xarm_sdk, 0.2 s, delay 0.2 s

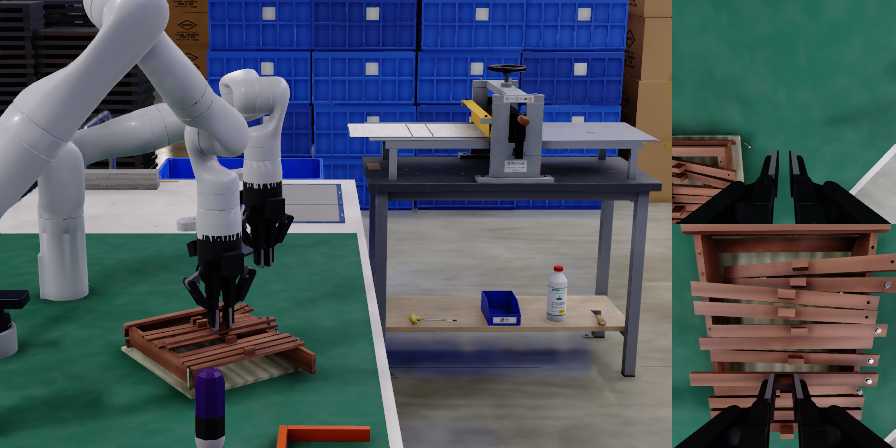R 422 -73 95, 0 0 -100, 83 56 0, 17. L 482 198 125, 0 0 -100, 82 57 0, 11. Camera 585 -1731 669, 2 97 -24, 100 -2 0
right.set_servo_cartesian([422.4, -72.9, 94.9, -180.0, -0.3, 124.3])
right.set_gripper_position(169)
left.set_servo_cartesian([482.1, 197.6, 124.9, 180.0, 0.0, 124.6])
left.set_gripper_position(111)

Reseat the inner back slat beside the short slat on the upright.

right.set_servo_cartesian([425.6, -73.4, 96.2, -179.9, -0.3, 124.9])
right.set_gripper_position(111)
left.set_servo_cartesian([482.1, 197.5, 124.9, 180.0, 0.0, 124.6])
